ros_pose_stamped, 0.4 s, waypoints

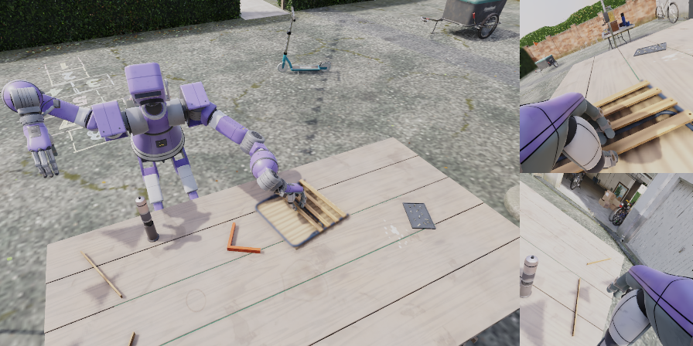R 369 -383 381, 0 0 -100, 100 0 0, 96, tips 15 -12 123, 21 106 124, 4 106 125, -13 107 122. L 629 448 44, 20 13 -97, 22 -97 -9, 17, tips 15 -31 124, 24 -63 125, 7 -63 125, -10 -40 66. Base. Camera 1460 -104 1063, -70 31 -64, 42 91 -1
right_pose: {position: {x: 0.3692, y: -0.3832, z: 0.3809}, orientation: {x: 0.707, y: 0.707, z: 0.000, w: 0.001}}
right_gripper: {position: 0.0960}
right_thumb: {thumb_x: 0.0150, thumb_y: -0.0120, thumb_z: 0.1231}
right_index: {index_x: 0.0211, index_y: 0.1057, index_z: 0.1242}
right_middle: {middle_x: 0.0040, middle_y: 0.1062, middle_z: 0.1253}
right_ring: {ring_x: -0.0125, ring_y: 0.1067, ring_z: 0.1216}
left_pose: {position: {x: 0.6293, y: 0.4477, z: 0.0440}, orientation: {x: -0.987, y: -0.107, z: -0.105, w: 0.056}}
left_gripper: {position: 0.0171}
left_thumb: {thumb_x: 0.0150, thumb_y: -0.0310, thumb_z: 0.1238}
left_index: {index_x: 0.0239, index_y: -0.0632, index_z: 0.1249}
left_middle: {middle_x: 0.0066, middle_y: -0.0630, middle_z: 0.1251}
left_ring: {ring_x: -0.0098, ring_y: -0.0402, ring_z: 0.0655}
base: {forward: 0.0000, left: 0.0000, turn_left: 0.000}

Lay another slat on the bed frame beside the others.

left_pose: {position: {x: 0.6292, y: 0.4464, z: 0.0584}, orientation: {x: -0.987, y: -0.107, z: -0.105, w: 0.056}}
left_gripper: {position: 0.0238}
left_thumb: {thumb_x: 0.0150, thumb_y: -0.0271, thumb_z: 0.1238}
left_index: {index_x: 0.0239, index_y: -0.0661, index_z: 0.1249}
left_middle: {middle_x: 0.0066, middle_y: -0.0669, middle_z: 0.1251}
left_ring: {ring_x: -0.0099, ring_y: -0.0402, ring_z: 0.0656}
